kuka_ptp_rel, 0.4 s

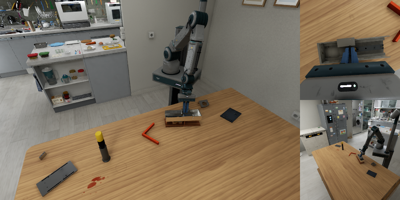R joints -62 38 -18 133 -17 -12 30, 385 299 105, 34 20 -92, 58 -81 4, 6. Torso joints 573. Base. Camera 1205 577 811, -66 -47 -59, -57 82 -2

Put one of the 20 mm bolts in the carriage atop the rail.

PTP_REL {A1 0.20, A2 0.03, A3 0.09, A4 -0.17, A5 -0.11, A6 0.11, A7 -0.02}
GRIP(0.5)
